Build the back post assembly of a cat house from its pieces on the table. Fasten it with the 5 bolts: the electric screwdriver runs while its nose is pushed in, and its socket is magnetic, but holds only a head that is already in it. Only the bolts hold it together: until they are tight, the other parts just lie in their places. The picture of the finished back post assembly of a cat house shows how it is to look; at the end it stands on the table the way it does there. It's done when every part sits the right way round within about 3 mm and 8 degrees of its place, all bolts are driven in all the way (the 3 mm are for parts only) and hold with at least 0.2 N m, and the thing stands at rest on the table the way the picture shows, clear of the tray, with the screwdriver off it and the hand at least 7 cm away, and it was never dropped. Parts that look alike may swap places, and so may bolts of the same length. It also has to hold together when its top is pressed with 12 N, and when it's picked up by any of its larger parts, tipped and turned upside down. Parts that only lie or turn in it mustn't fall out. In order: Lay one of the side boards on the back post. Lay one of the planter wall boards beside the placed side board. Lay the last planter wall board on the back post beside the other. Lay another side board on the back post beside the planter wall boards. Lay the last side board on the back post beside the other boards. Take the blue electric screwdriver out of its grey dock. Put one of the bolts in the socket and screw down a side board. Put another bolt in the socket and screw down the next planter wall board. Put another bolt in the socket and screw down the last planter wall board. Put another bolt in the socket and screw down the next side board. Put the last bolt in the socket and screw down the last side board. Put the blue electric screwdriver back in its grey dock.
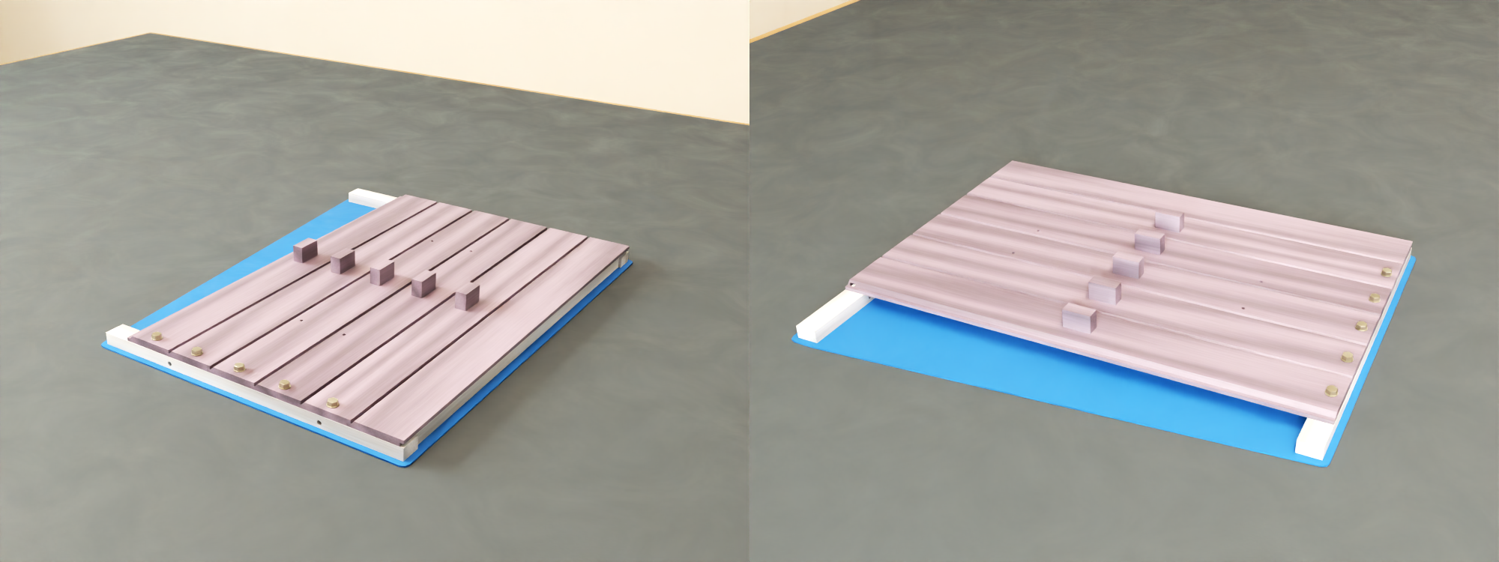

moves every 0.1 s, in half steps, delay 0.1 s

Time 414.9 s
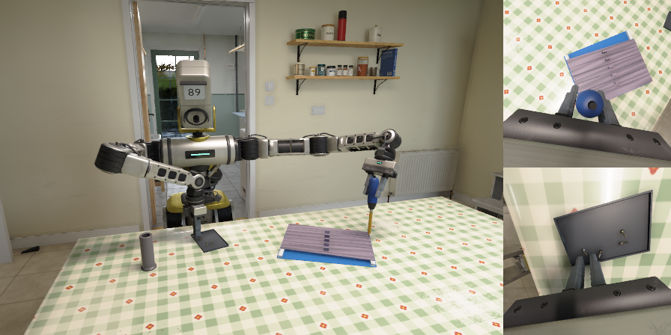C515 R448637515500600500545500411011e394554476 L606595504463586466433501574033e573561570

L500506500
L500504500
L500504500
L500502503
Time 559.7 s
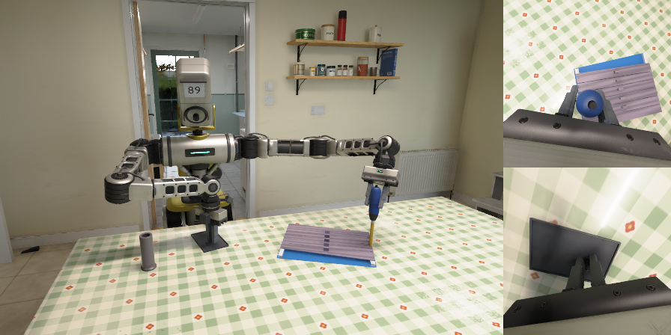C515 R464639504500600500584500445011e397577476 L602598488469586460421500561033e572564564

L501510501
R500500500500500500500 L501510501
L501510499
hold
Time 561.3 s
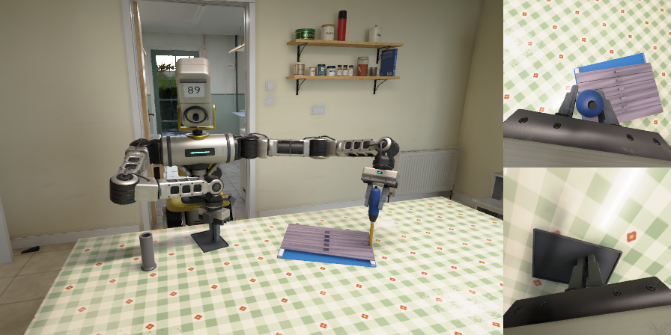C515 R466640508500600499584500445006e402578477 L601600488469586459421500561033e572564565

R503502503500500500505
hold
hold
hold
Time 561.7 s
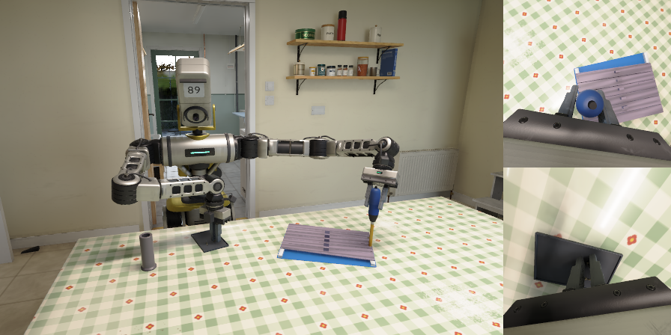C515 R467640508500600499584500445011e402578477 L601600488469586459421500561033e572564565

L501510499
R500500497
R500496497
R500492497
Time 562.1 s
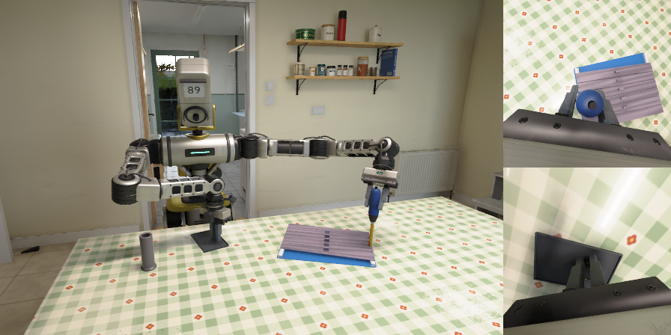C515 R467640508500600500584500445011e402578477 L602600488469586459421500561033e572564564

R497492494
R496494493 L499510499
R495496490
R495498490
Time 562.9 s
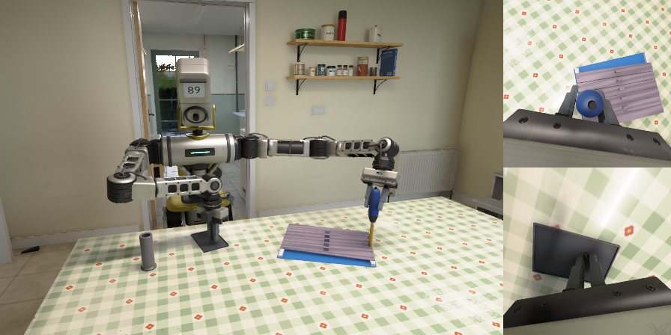C515 R465638505500600499584499445011e399577476 L601600488469586459421500561033e572564565

hold
hold
R500500500
hold
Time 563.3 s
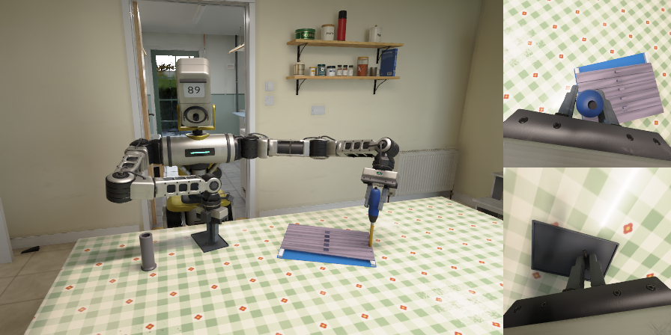C515 R464637504500600499584499445011e398576476 L601600488469586459420500561033e572564565

hold
hold
hold
hold
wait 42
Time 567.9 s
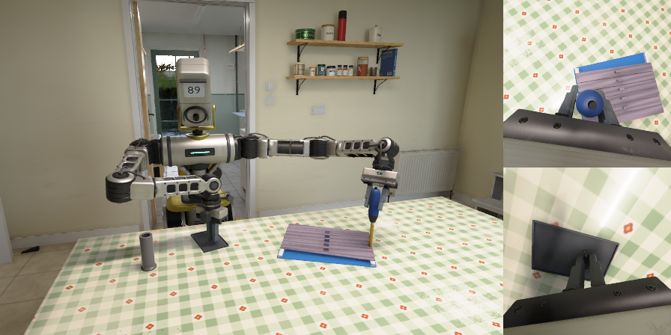C515 R464637504500600499584499445011e398576476 L601600488469586459421500561033e572564565

hold
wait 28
R500502500 L501508499500498500500
R499506499500498500500 L501504499500494500500
R499510499500496500500 L501498499500492500500
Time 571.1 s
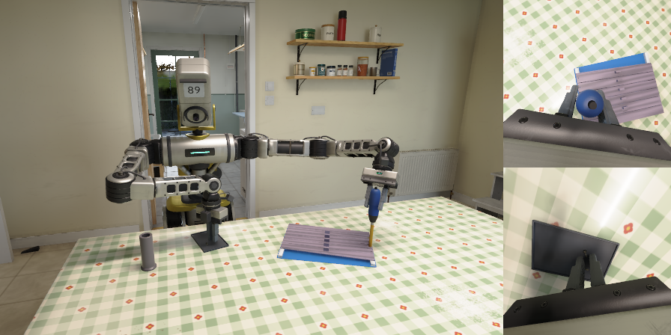C515 R464638504500600499584499445011e398576476 L601600488470586459420500560033e572564565

R501512499500496500500 L501498499
R501510499 L501498499
R500506500 L499496499
R500504500500500500489 L499492499
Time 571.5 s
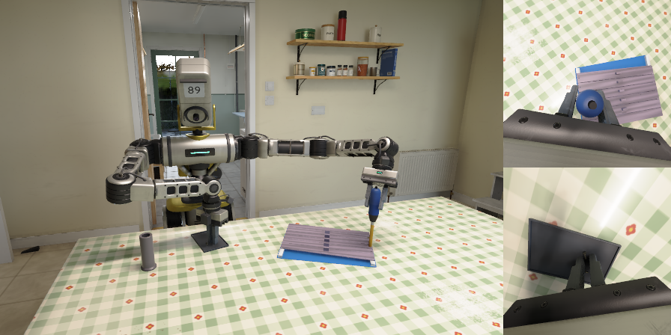C515 R464640504500600499585500447011e398577476 L602600488471586459418500558033e572564566

L500488500
R500502500 L500488500
L500494500
hold
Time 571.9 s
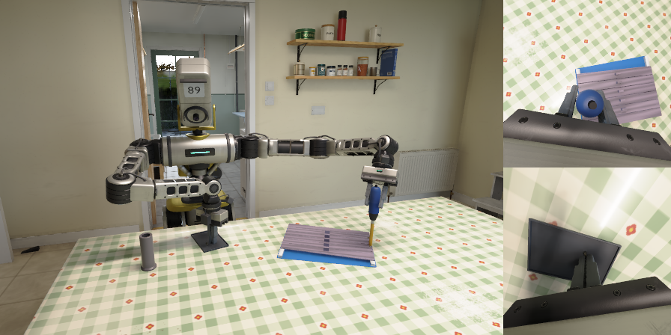C515 R464640504500600500585500447001e398577476 L601598488471586458418500558033e572564566

hold
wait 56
R500496500 L500492500
R499486501 L500478500
R506466500506500497500 L487462502500498500500
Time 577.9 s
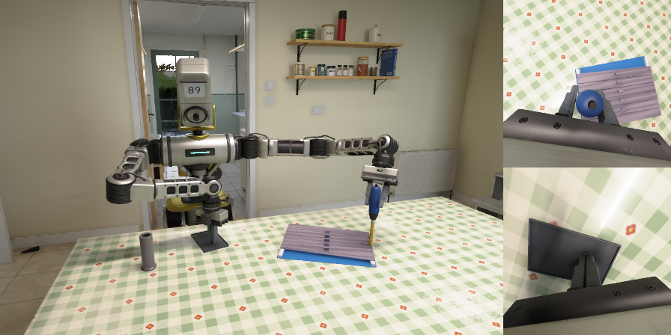C515 R464639504500600499585500447001e398577476 L602597488471586458418500558033e572564566

R518444495514502491500 L462450503500496500500
R539436493525502482500 L435446502500494500500
R563442491542504470500 L414452501500494500500
R583448485553506462500 L404458500500492500500
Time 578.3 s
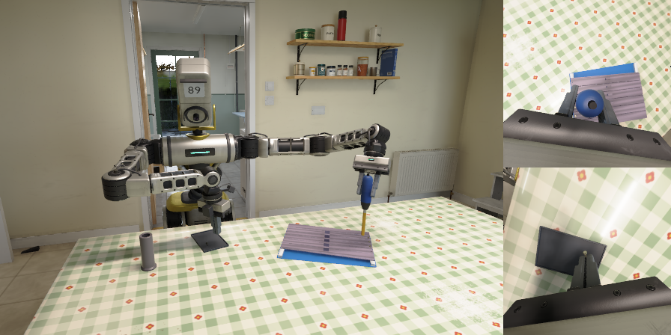C515 R473626503513597518584499446001e395576476 L589586488473586457416501554033e573562573

R590446483555506459500 L401460500499492501500
R592448485555506456500 L401462500500492503500
R590456483555506456500 L401462500500492503500
R589468479557506457500 L400462499500492500500
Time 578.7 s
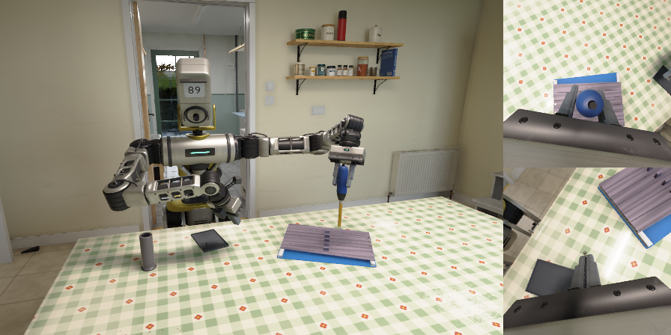C515 R490617500539578550581497442001e396583478 L571579488475586456413500549033e573561577

R588478476557506457500 L401462500500492500500
R586484476555506459500 L400462502499492501500
R579488475551506463500 L397464502500492503500e498482479
R565490481543504469500 L397462502500492500500
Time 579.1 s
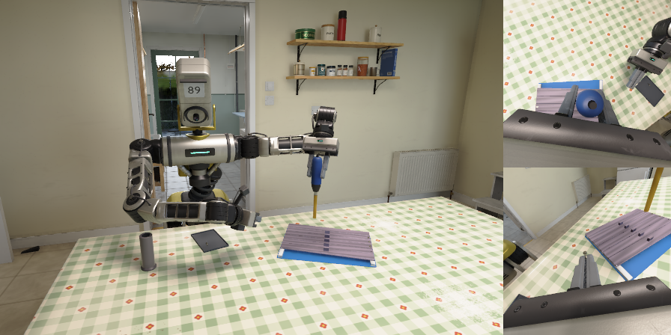C515 R508612495559536572578498437001e408596484 L549572488478586454410500544033e573560576

R544494489529504478500 L400460502500492500500
R525498496515502487500 L402460501500492500500
L401460503500492500500
L410470503500492500500
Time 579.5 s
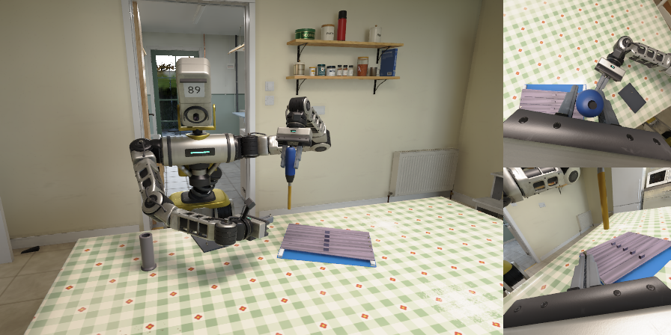C515 R517611492564513576576499435001e421599491 L528563489481586453408501538033e572555567

L429492502499494501500
R500500500 L455514501500496503500
R500500500501500501500 L480526501
L496522499
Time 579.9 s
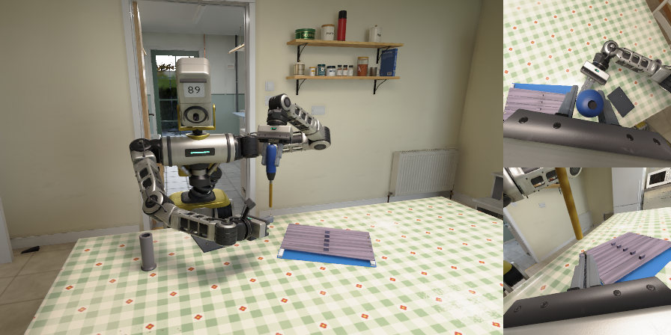C515 R517611492564513576576499436001e422599491 L514563489482586452406500534033e569551559

L500512500
hold
hold
hold
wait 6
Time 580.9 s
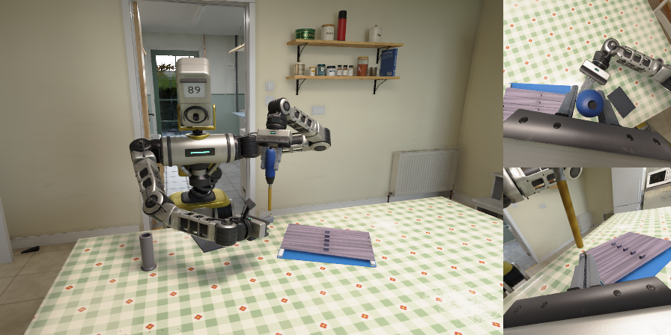C515 R516611492564513576576500436001e422599491 L514566489482586452406500534033e570553559

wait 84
L501502499500504500500
L506508497500508500500
L504510498500506500500
L500508500
L497506500
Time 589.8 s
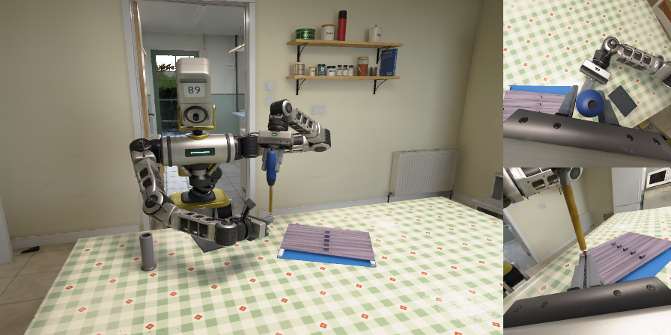C515 R516611492564513576576500436001e422599491 L515567488480586453407499538033e570554560

L500506500
L501504499
hold
R500498500 L503500500
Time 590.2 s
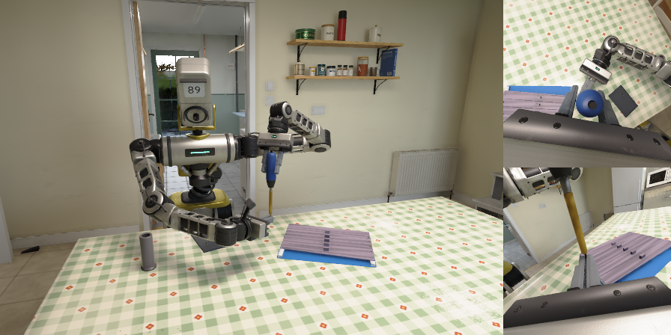C515 R516611492564513576576500436001e422599491 L515569488480586453407500538033e570554560

L504500504
L500500506
L496500504
L496500499500498500500
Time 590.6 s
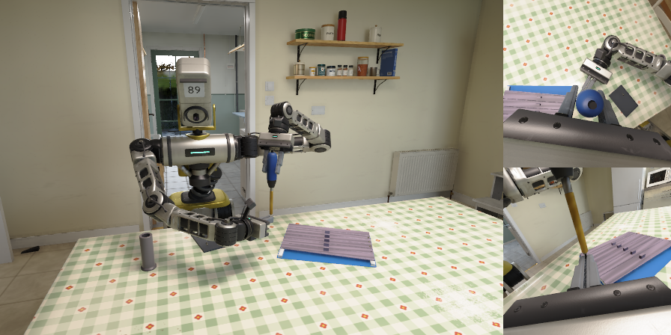C515 R516611492564513576576500436001e422599491 L515569489480586453407500538033e570555561

L498500496e499492499
L501500496500496500500
L504500498500494500500
L503502500499490501500
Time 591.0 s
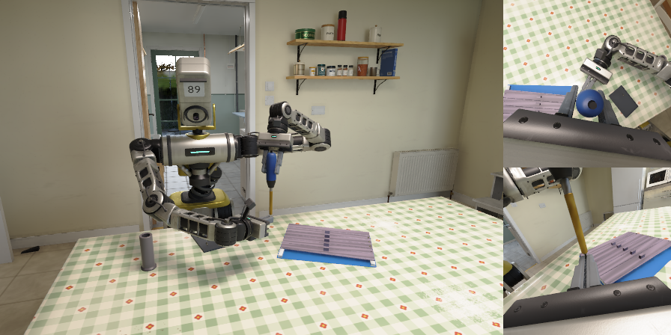C515 R516610492564513576576500435001e422598491 L515569488482586453407500536033e570553560

L501500501497484500500
L500500500499484499500
L500500500500486500500
L501500499500486500500
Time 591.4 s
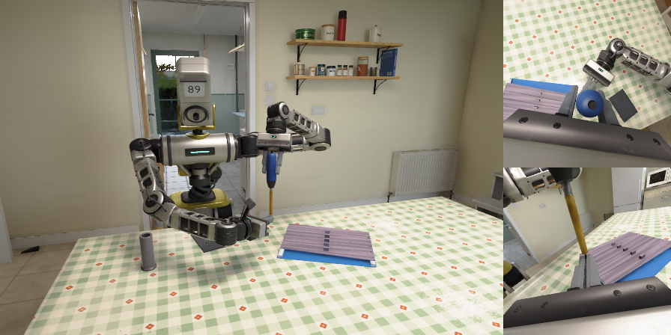C515 R516610492564513576576500436001e422598491 L515569488487586451403500526033e570553560

L500498500500486500500
L500498500
hold
hold
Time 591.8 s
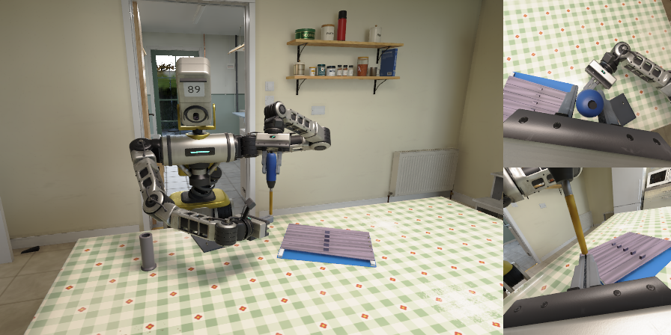C515 R516610492564513576577500436001e422598491 L515569488491586451402500518033e570552559

hold
hold
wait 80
R500500500500500500515
R500500500500500500510
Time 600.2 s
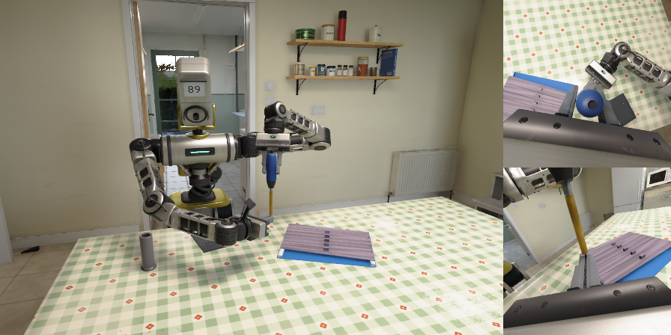C515 R516610492564513576576500436003e422598491 L516569488491586450402500519033e570552559

hold
hold
hold
hold
R497500497 L500492500
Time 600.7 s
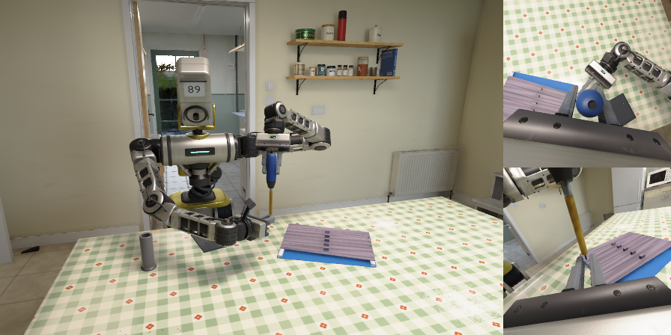C515 R516610492564513576576500436011e422598491 L516569488490586450402500519033e570552559

R488498489 L501480501
R471496481492496500500 L514476500
R446500485473486505500 L547492494499504499500
R426506496455476510500 L578508493500506500500
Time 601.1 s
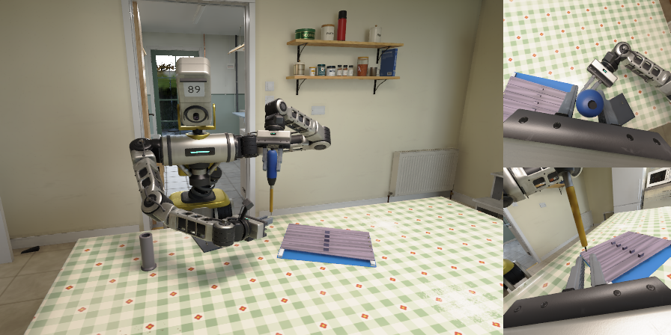C515 R512610490562517577578497437011e418597488 L518566488490586450402500519033e570552561

R417510512442468512500 L593518492500508500500
R414514521435462513500 L596520492500508500500
R414518521432462513500 L597522493500508500500
R417524518432462513500 L597522493500508500500
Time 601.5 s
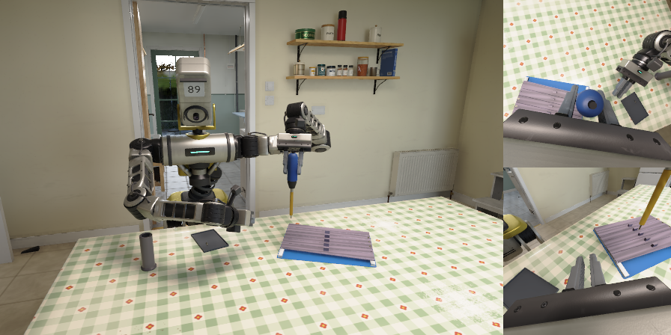C515 R497612492544550575589484458011e408592483 L535570486488586451403500524033e572557569

R414530518434462515500 L599522491499510499500
R416538517434462515500 L602522489499510499500
R417544515434462515500 L602522489500508500500
R421548514434462515500 L599522486500508500500
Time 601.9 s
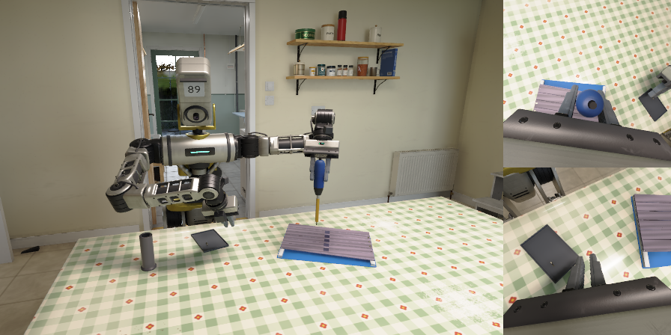C515 R476620496517588545598482498011e395582477 L559576484484586452405500532033e573560575

R425548512437464515500 L599522489499508499500
R435546510445470512500 L600522490499508499500
R456546508463480507500 L599524489500510500500e496496469
R476544505482488505500 L596526486500510500500
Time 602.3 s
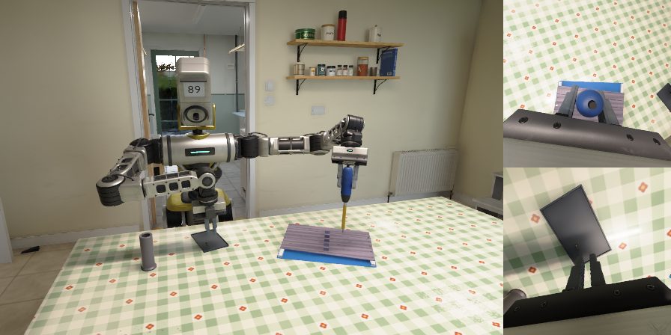C515 R463629498503600509597495525011e391579477 L578580482481586452407500536033e573561573

R490540502 L589526488500508497500
R497528500 L572530491500506497500
R500514500500500500500 L544536494
L520538497500502500500
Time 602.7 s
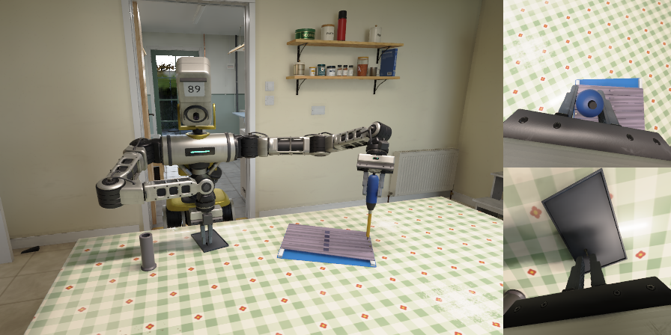C515 R460637498500600500595500530011e390581477 L597587479478586453409500542033e572561563

L506534500
L500524500
L499510501
hold
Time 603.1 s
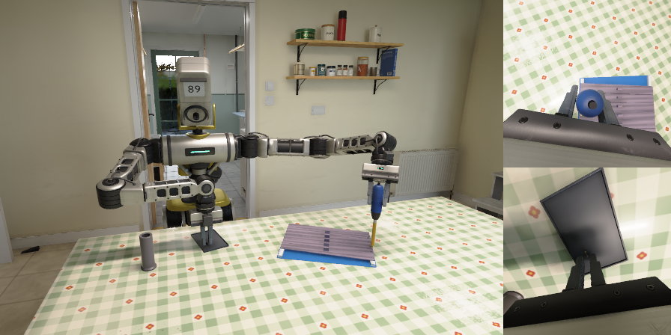C515 R460638498500600500595500530011e390581477 L600595479478586454410500543033e572563563

hold
L500498500
hold
hold
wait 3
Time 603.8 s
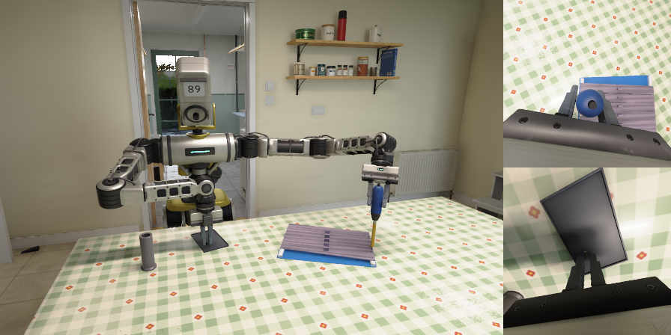C515 R460637498500600500595500530011e390581477 L600595479478586454410500543033e571563563

hold
hold
hold
hold
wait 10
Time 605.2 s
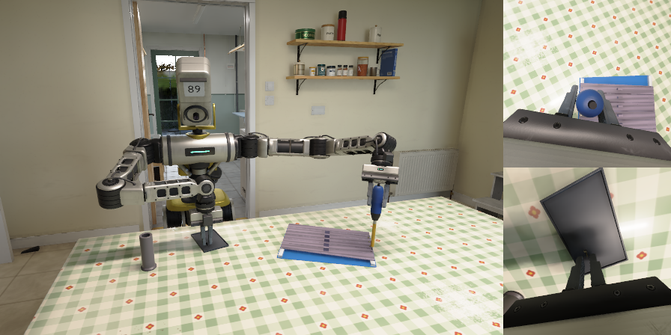C515 R460637498500600500595500530011e390581477 L600595479478586454410500543033e571563563

hold
hold
hold
hold
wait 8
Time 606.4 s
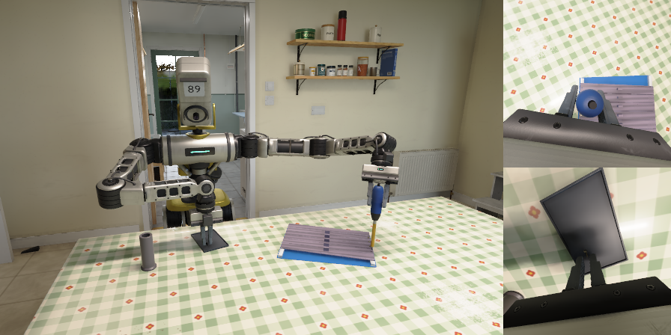C515 R460637498500600500595500530011e390581477 L600595479478586454410500543033e571563563

hold
hold
hold
hold
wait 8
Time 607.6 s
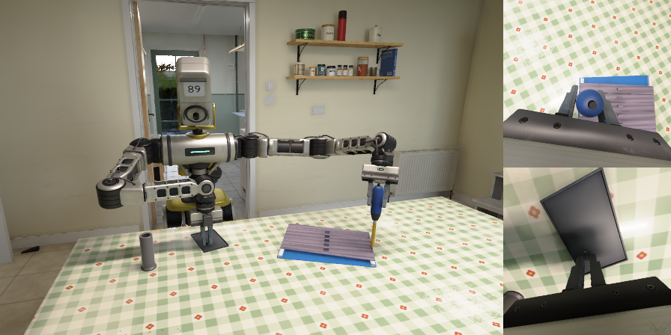C515 R460637498500600500595500530011e390581477 L600595479478586454410500543033e571563563

hold
hold
hold
hold
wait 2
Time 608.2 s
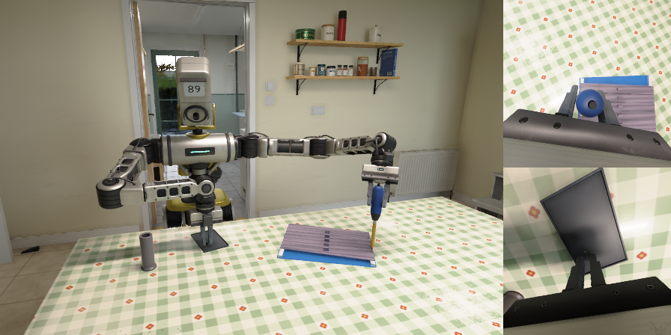C515 R460637498500600500595500530011e390581477 L600595479478586454410500543033e571563563

hold
hold
hold
hold
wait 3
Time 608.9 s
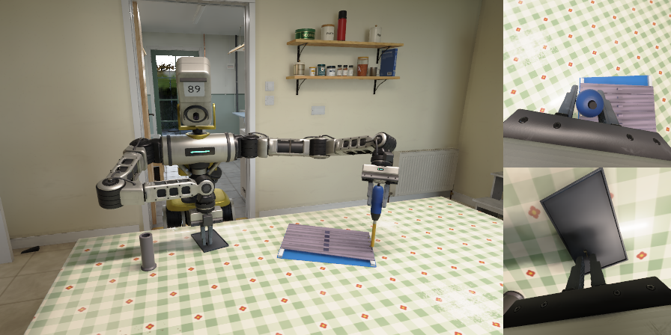C515 R460637498500600500595500530011e390581477 L600595479478586454410500543033e571563563

hold
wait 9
L500500500
L500504500
L500506500
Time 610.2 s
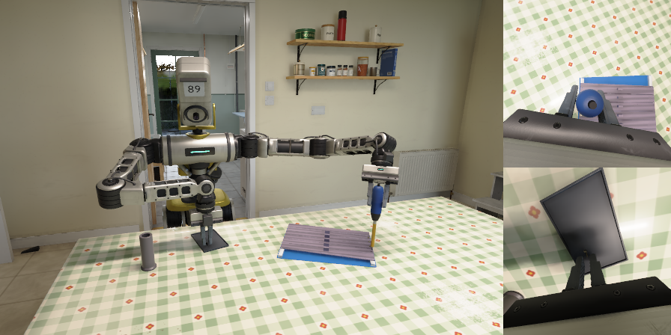C515 R460637498500600500595500530011e390581477 L600595479478586454410500543033e571563563

L500506500
L500506500
L500504500
L499502501
